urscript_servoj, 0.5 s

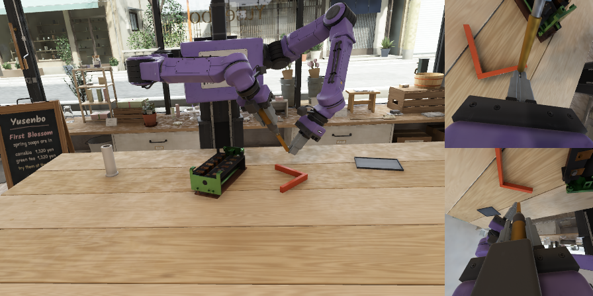R joints 91 17 89 78 -35 -84 117, 491 82 207, -25 52 -82, -64 -73 -26, 29. L joints 129 37 16 107 7 -43 102, 449 180 79, -9 -58 -81, -97 -14 21, 2. Torso joints 717. Base. Camera 1412 -186 475, -93 12 -35, 14 99 -6
servoj([1.5940, 0.2980, 1.5569, 1.3654, -0.6068, -1.4689, 2.0394]) # right
rq_move(175) # right
servoj([2.2465, 0.6396, 0.2714, 1.8719, 0.1230, -0.7468, 1.7796]) # left
rq_move(249) # left
set_torso([0.717])
set_base([0.000, 0.000, 0.0000])

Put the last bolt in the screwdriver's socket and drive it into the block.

servoj([1.5913, 0.3019, 1.5597, 1.3700, -0.6086, -1.4613, 2.0364]) # right
rq_move(255) # right
servoj([2.2465, 0.6405, 0.2720, 1.8727, 0.1232, -0.7465, 1.7787]) # left
rq_move(255) # left
set_base([0.000, 0.000, -0.0002])
